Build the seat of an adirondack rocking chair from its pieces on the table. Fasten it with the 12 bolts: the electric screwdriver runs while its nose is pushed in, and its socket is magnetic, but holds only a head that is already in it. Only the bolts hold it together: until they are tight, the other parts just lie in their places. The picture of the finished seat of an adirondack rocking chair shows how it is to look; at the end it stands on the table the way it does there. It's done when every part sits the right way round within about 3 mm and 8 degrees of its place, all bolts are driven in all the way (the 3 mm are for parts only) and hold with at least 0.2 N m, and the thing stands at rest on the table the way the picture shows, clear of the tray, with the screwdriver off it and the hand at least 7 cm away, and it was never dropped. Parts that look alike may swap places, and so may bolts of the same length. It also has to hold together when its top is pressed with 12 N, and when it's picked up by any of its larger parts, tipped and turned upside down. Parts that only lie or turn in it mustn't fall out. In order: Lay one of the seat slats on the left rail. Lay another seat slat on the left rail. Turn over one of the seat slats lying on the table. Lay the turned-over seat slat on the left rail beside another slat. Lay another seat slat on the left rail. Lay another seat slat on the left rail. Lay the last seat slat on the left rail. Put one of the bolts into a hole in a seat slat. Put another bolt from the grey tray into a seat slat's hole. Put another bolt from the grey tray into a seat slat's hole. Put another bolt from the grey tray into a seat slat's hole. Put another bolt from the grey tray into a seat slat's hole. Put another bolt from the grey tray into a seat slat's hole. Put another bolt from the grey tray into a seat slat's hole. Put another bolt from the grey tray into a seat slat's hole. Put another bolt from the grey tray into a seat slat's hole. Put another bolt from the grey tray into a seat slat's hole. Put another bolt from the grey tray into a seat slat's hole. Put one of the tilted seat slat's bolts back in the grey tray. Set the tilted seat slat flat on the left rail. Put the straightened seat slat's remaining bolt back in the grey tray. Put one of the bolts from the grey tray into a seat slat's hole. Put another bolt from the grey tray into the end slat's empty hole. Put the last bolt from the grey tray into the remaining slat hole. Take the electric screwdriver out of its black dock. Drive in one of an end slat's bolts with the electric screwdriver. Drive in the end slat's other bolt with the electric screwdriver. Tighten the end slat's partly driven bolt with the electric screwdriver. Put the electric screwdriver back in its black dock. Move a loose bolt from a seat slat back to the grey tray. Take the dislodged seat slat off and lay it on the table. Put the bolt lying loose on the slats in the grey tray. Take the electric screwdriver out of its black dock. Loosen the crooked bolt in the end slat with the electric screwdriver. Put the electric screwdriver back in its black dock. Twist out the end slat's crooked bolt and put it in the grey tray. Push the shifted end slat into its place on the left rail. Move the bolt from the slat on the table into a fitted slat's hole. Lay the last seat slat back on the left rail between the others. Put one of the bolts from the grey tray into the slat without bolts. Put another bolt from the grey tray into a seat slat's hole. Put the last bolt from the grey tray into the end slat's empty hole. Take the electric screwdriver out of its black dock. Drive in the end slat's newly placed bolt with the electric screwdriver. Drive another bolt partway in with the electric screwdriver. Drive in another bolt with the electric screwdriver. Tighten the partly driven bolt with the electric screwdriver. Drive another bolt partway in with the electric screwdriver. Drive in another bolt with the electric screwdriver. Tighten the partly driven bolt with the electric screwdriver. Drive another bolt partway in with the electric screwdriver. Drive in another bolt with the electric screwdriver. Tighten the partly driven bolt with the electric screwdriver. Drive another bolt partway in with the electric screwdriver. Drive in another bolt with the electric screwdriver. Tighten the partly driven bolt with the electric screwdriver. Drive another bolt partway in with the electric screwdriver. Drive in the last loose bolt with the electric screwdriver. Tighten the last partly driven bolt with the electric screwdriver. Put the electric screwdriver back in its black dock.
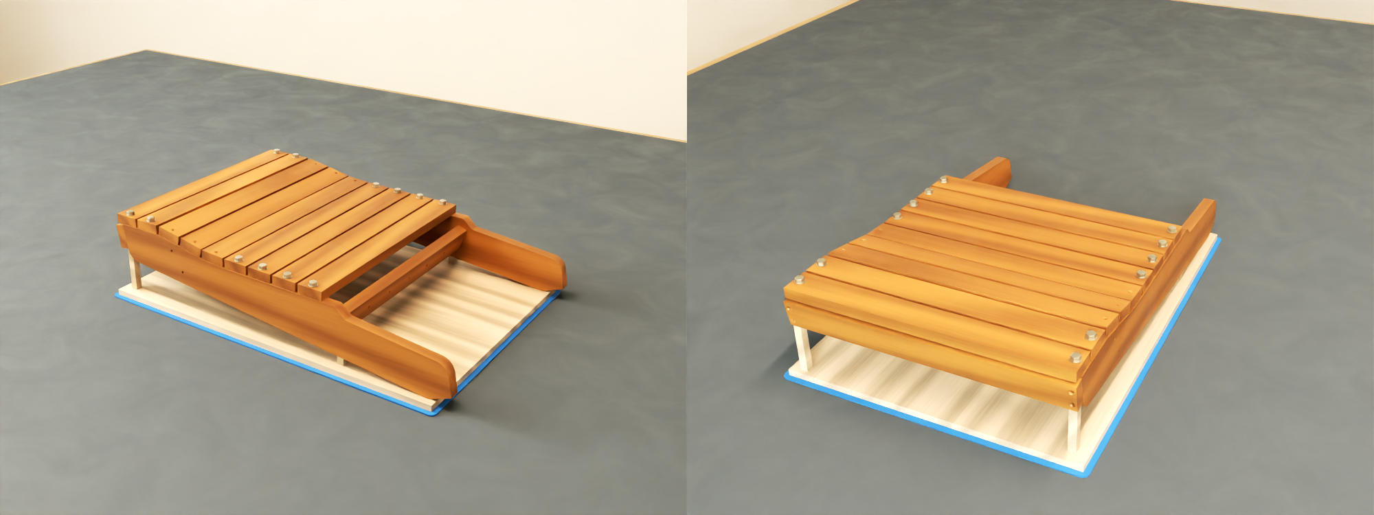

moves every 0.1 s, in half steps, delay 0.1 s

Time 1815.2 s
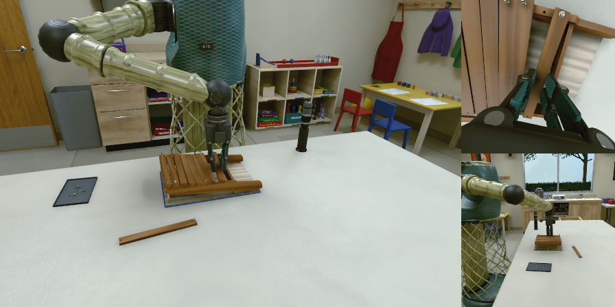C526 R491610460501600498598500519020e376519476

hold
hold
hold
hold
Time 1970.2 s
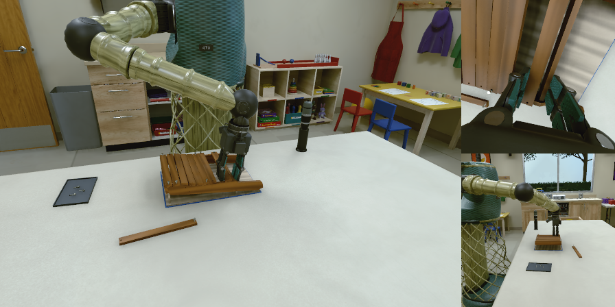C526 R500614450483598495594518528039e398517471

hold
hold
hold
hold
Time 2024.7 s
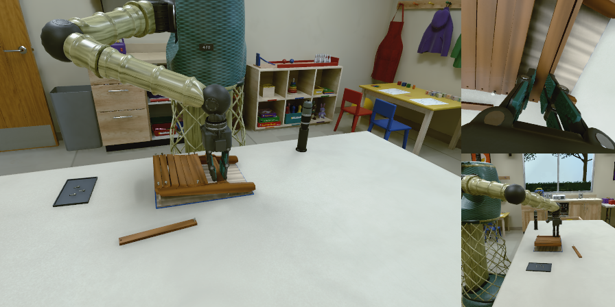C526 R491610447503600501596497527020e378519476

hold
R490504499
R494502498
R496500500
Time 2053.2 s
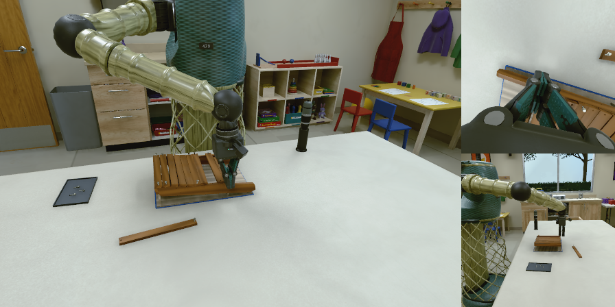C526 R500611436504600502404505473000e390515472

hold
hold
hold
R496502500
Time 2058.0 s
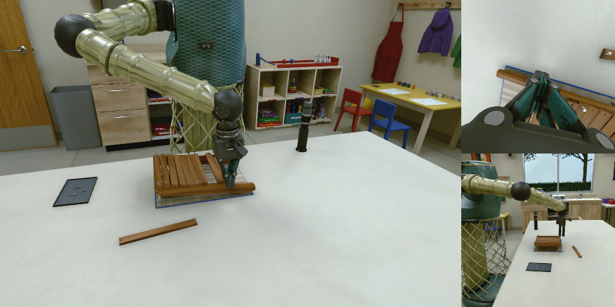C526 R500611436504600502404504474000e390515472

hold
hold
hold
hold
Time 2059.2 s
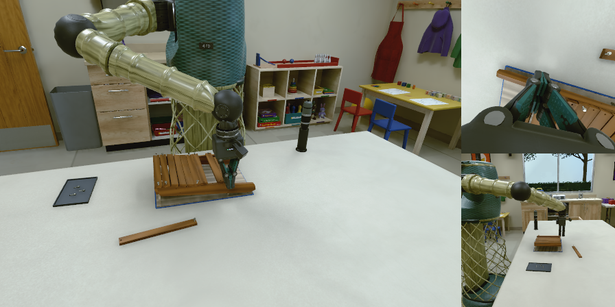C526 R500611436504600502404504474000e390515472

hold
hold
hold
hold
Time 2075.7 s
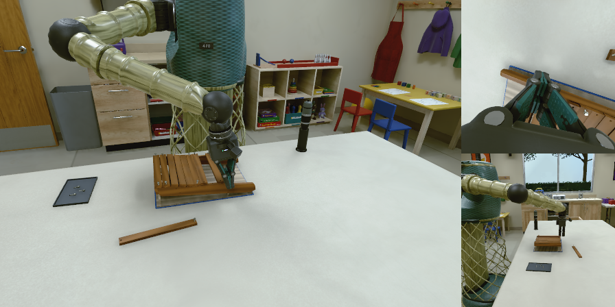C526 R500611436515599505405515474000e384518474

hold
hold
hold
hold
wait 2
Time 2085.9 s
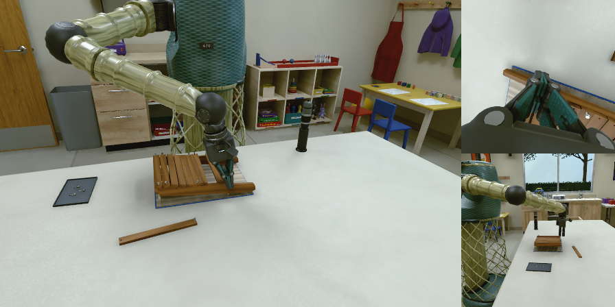C526 R499611436522597507406523475000e380520476

hold
hold
R482532495496498504500
hold
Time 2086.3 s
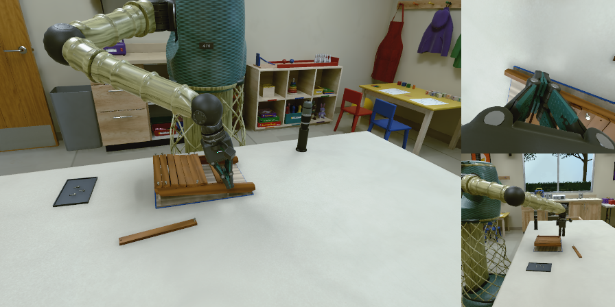C526 R499611436525596508407526476000e378522476

hold
hold
hold
hold
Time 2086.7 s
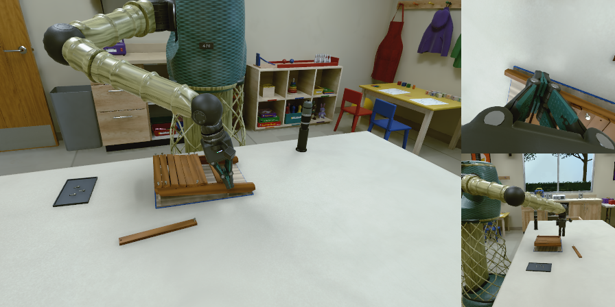C526 R499611436525596507407527475000e378522476

hold
hold
hold
hold
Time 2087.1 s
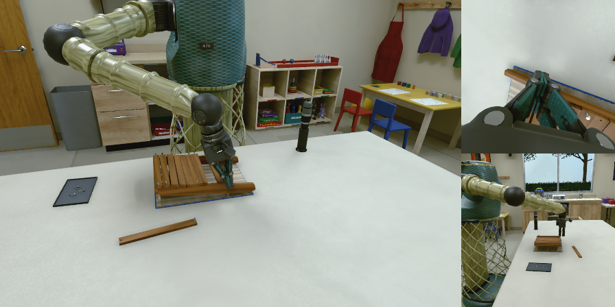C526 R499611436525596507407527475000e378522476

hold
hold
hold
hold
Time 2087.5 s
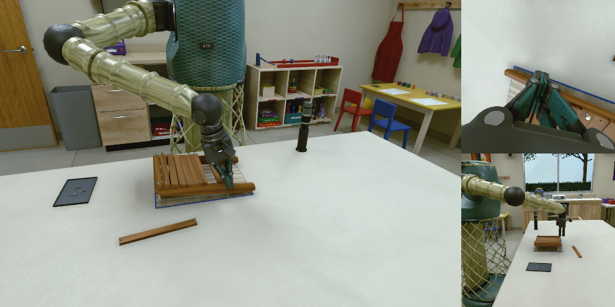C526 R499611436525596507407527475000e378522476

hold
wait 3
R482532495498498502500
R482532495500498500500
R482532495500498498500
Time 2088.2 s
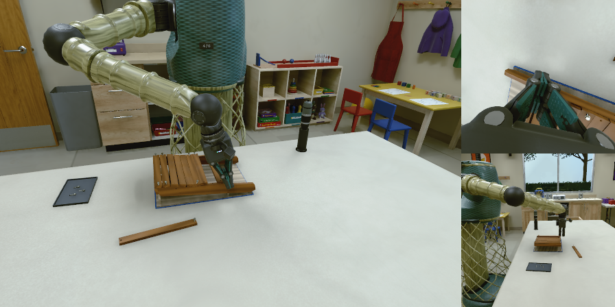C526 R499611436526596508407527476000e378522476

R482532495498498498500
R482532495498498500500
hold
hold
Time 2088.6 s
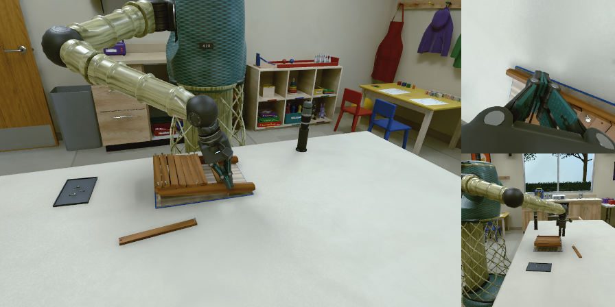C526 R499611436530595509408531476000e376523477

hold
hold
hold
hold
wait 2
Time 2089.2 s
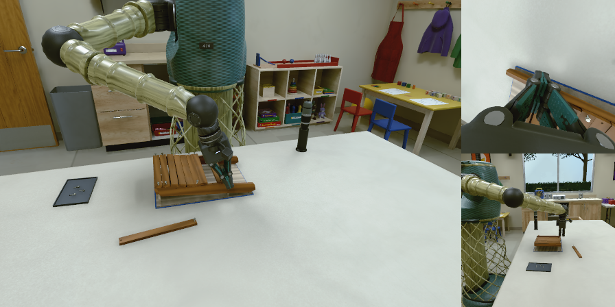C526 R499611436530595509408531476000e376523477

hold
hold
hold
hold
hold
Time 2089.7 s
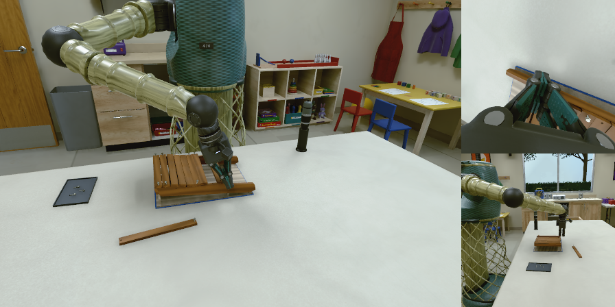C526 R499611436530595509408531476000e376523477

hold
hold
hold
hold
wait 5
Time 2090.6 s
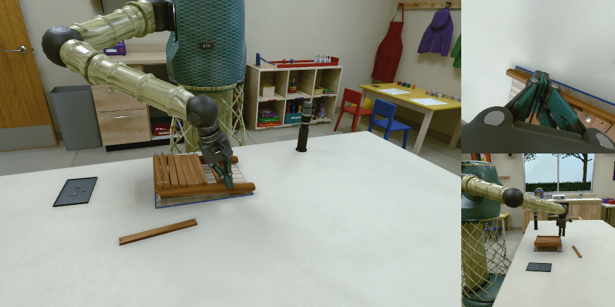C526 R499611436530595509408531476000e376523477

hold
hold
hold
hold
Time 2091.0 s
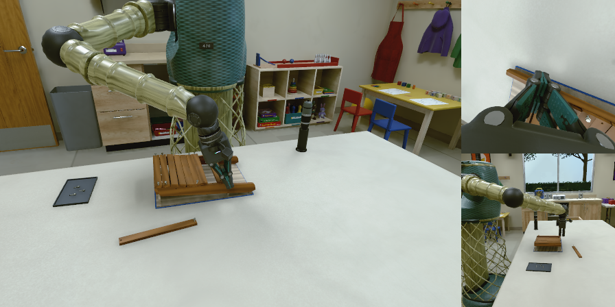C526 R499611436530595509408531476000e376523477

hold
hold
hold
hold
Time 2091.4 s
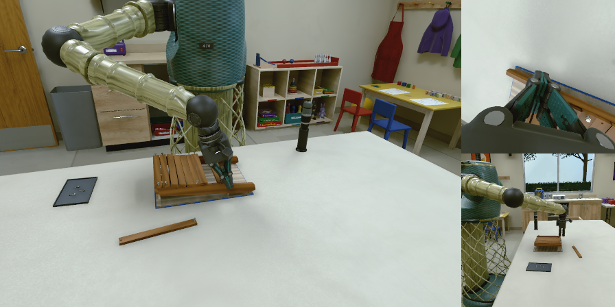C526 R499611436530595509408531476000e376523477

hold
hold
hold
hold
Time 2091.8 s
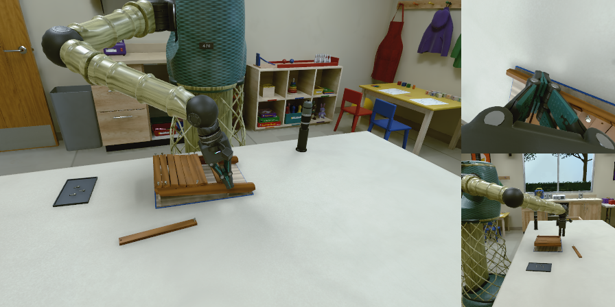C526 R499611436530595509408531476000e376523477

hold
hold
hold
hold
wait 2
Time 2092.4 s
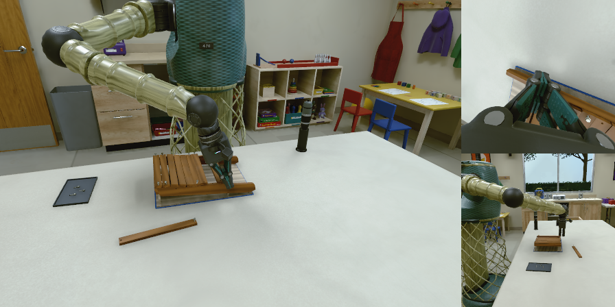C526 R499611436530595509408531476000e376523477

hold
hold
hold
hold
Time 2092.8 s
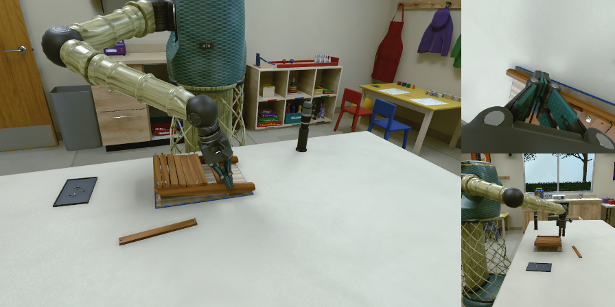C526 R499611436530595509408531476000e376523477

hold
hold
hold
hold
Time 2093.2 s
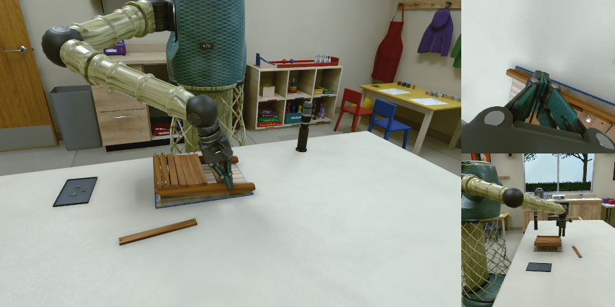C526 R499611436530595509408531476000e376523477

hold
hold
hold
hold
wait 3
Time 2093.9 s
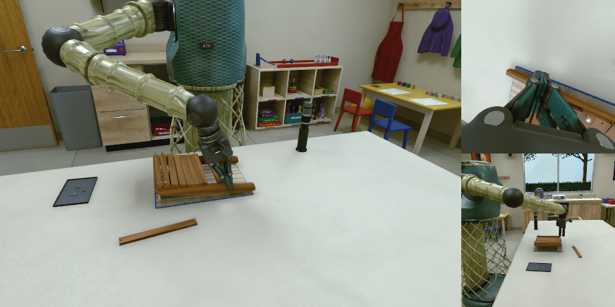C526 R499611436530595509408531476000e376523477

hold
hold
hold
hold
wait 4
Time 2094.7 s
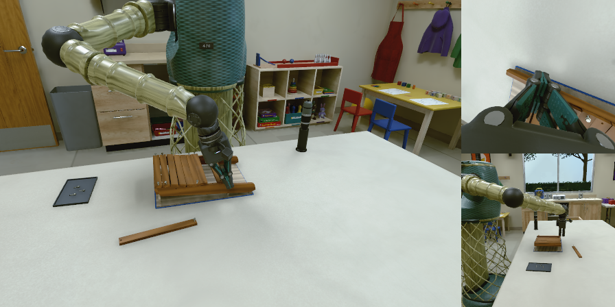C526 R499611436530595509408531476000e376523477

hold
hold
hold
hold
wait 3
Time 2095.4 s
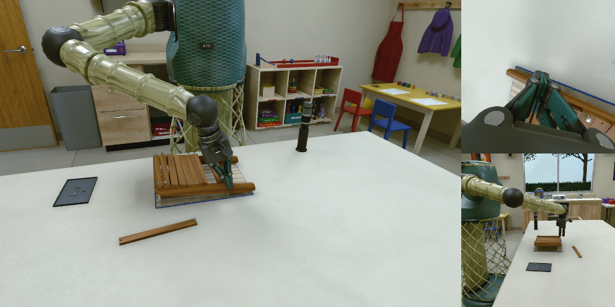C526 R499611436530595509408531476000e376523477

hold
hold
hold
hold
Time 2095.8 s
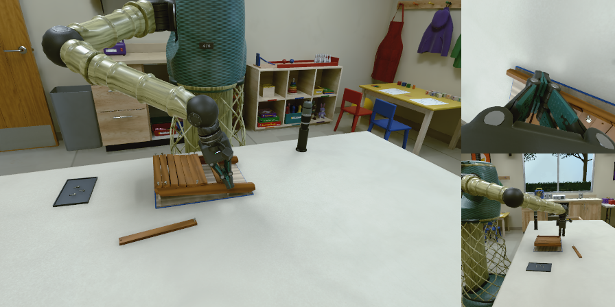C526 R499611436530595509408531476000e376523477

hold
hold
hold
R482532495495498510500
R484532495493498516500
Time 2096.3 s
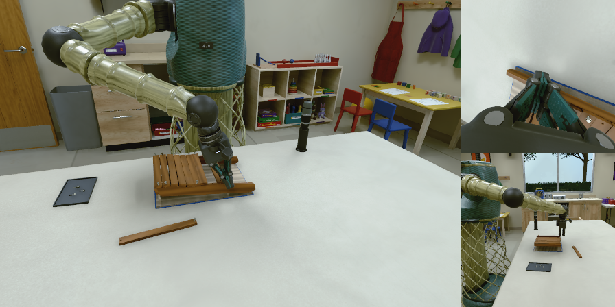C526 R499611436530595509408531476000e376523477

R484532495493498520500
R484532495493498518500
R484532495493498518500
R484530495495498518500
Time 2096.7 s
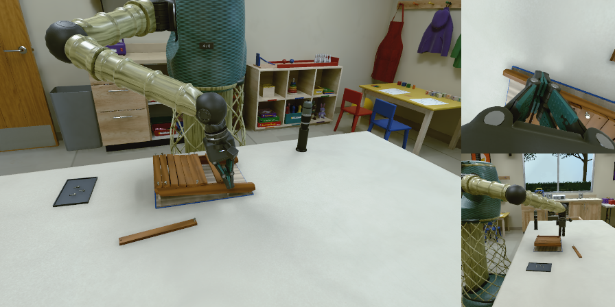C526 R499611436520598506406521475000e380520475

R484530495495498518500e522500495
R484530497493498516500
R484530497493500516500
R486530497493500518500
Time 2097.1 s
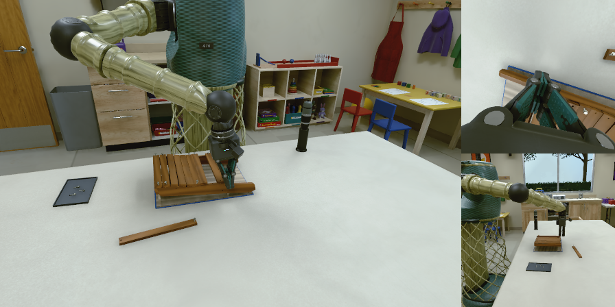C526 R500611436511599504404512474000e386517474

R486530497495498518500
R486528497495498516500
R486528497495498516500
R486528497495498516500
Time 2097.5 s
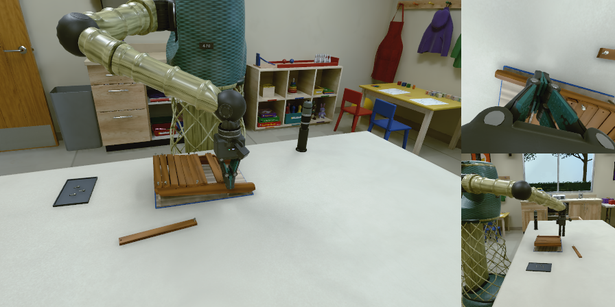C526 R500611436499600501403499474000e392514472

R486528497493498516500
R486528497495498514500
hold
R486528495498500504500
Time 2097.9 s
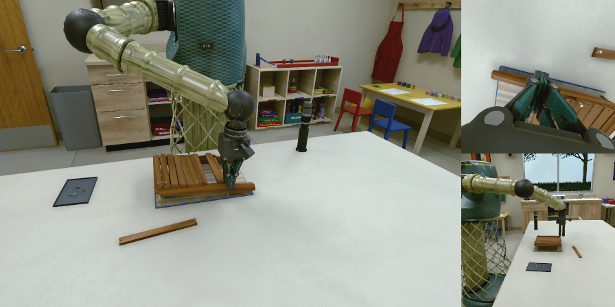C526 R500611436491600498404490474000e398512471

hold
hold
hold
hold
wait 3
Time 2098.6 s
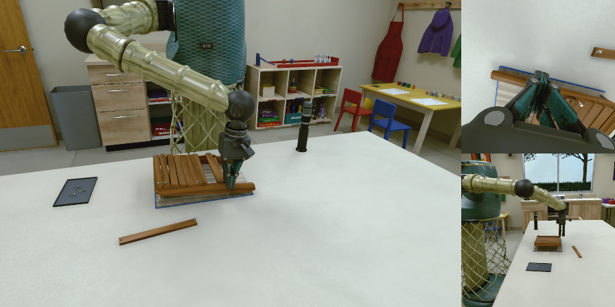C526 R500611436490599498404490474000e398512470

hold
hold
hold
hold
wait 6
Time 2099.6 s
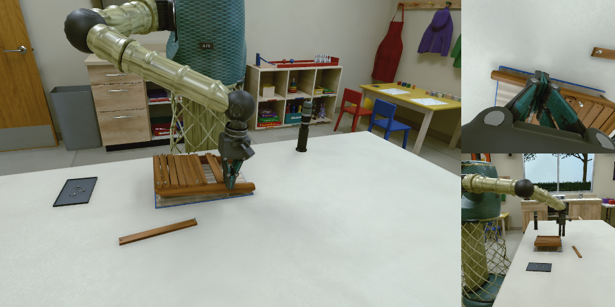C526 R500611436490599498404490474000e398512470

hold
hold
hold
hold
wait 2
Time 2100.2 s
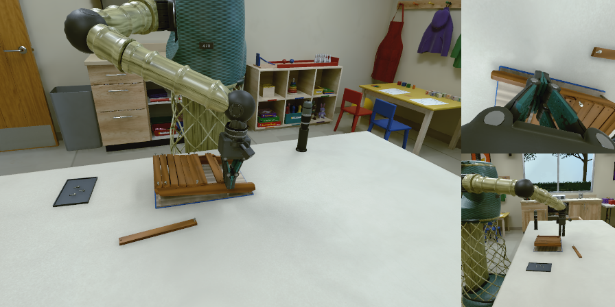C526 R500611436490599498404490474000e398512470

hold
hold
hold
hold
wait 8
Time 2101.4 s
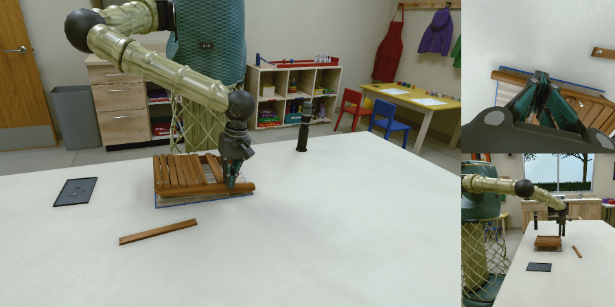C526 R500611436490599498404490474000e399512470

hold
hold
hold
hold
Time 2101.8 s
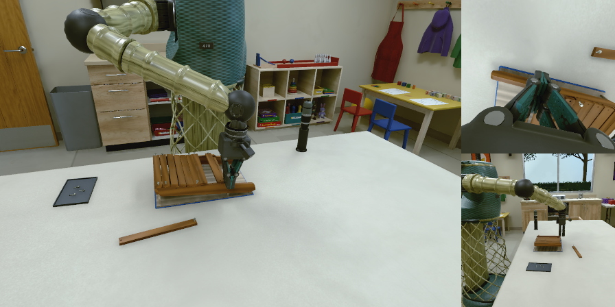C526 R500611436490599498404490474000e399512470

hold
hold
hold
hold
